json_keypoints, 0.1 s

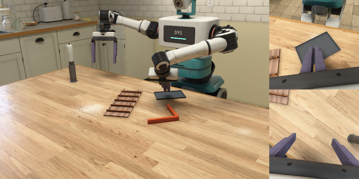R 425 -327 889, 22 11 -97, 45 -89 0, 117. L 413 105 805, -62 -28 -73, -41 91 0, 6. Base. Camera 1455 799 1275, -71 -62 -35, -65 76 -3
{"right": {"points": [399.2, -340.4, 1005.2, 394.1, -266.7, 888.6, 456.1, -388.3, 888.9]}, "left": {"points": [487.6, 138.4, 892.9, 408.0, 116.8, 804.8, 418.9, 93.0, 804.7]}, "base": [0.0, 0.0, 0.000]}

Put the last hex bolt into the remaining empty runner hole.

{"right": {"points": [399.2, -340.5, 1005.1, 394.0, -266.8, 888.5, 456.1, -388.4, 888.8]}, "left": {"points": [507.3, 125.8, 915.0, 444.3, 110.6, 813.3, 454.1, 89.3, 813.1]}, "base": [-0.2, 0.0, 0.000]}
